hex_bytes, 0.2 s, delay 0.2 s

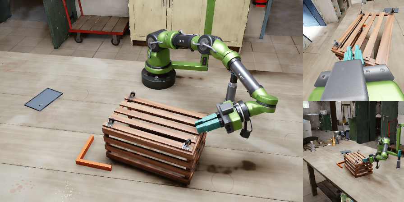R 149 636 691, -93 34 -11, -12 0 99, 11. Camera 805, -1 61 79, 100 1 0

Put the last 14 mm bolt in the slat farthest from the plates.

83380278B800800800E12
